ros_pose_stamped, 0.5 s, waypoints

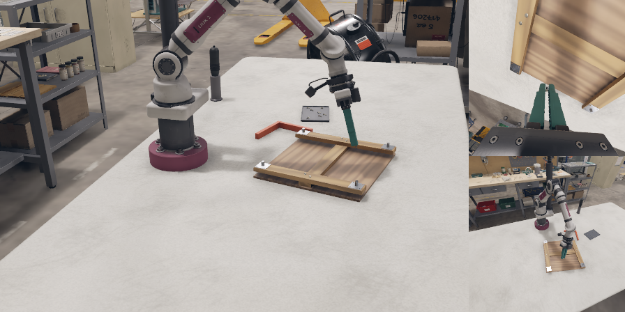R 497 18 859, 30 -22 -93, -9 96 -26, 6. Camera 624 -1317 1419, -30 86 -41, 95 31 -4
pose: {position: {x: 0.4970, y: 0.0182, z: 0.8590}, orientation: {x: -0.063, y: 0.980, z: -0.123, w: 0.143}}
gripper: {position: 0.0061}

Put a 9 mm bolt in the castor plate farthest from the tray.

pose: {position: {x: 0.5047, y: -0.0602, z: 0.8482}, orientation: {x: 0.202, y: 0.962, z: -0.068, w: 0.170}}
gripper: {position: 0.0001}
